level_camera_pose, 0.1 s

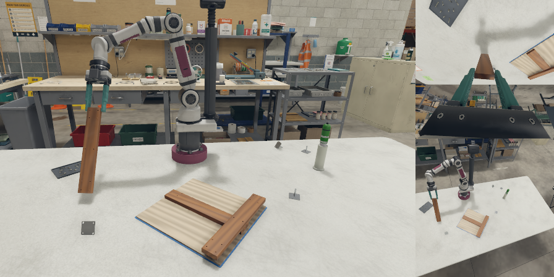R -402 232 880, -2 88 -48, 100 0 -4, 46. Camera 1278, 1 36 93, 100 -2 0
R399558470498588452600500496046

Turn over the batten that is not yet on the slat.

R400563476498587451600500496037
